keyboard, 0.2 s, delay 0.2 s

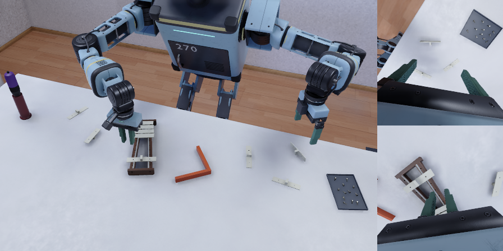R -219 881 911, 0 100 0, -95 0 30, 22. L 389 783 863, 0 100 0, 19 1 -98, 110. Base. Camera 965, 0 67 75, 100 0 0

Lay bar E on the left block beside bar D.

R> a31 f3 w31 e14
